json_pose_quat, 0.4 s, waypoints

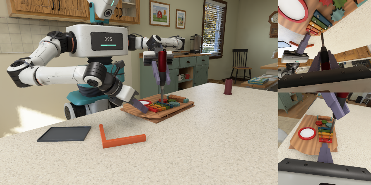R 526 -86 40, 2 77 -64, 100 -2 1, 0. L 565 -16 154, 66 -48 -58, 59 81 0, 29. Base. Camera 1026 -543 283, -73 63 -25, 66 75 -2
{"right": {"position": [0.526, -0.086, 0.040], "rotation": [0.297, -0.646, -0.633, -0.306], "gripper": 0.000}, "left": {"position": [0.565, -0.016, 0.154], "rotation": [0.434, 0.275, 0.846, -0.140], "gripper": 0.029}, "base": [0.000, 0.000, 0.000]}

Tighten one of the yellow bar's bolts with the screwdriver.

{"right": {"position": [0.526, -0.086, 0.037], "rotation": [0.295, -0.647, -0.634, -0.303], "gripper": 0.004}, "left": {"gripper": 0.000}}
